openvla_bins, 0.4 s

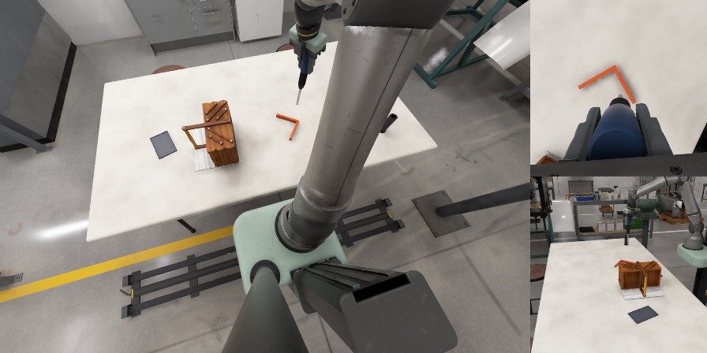R 146 -394 634, 17 25 95, 68 67 -30, 34. Base. Camera 780, 0 -40 -91

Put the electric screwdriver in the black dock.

198 130 133 128 135 144 56 128 128 128
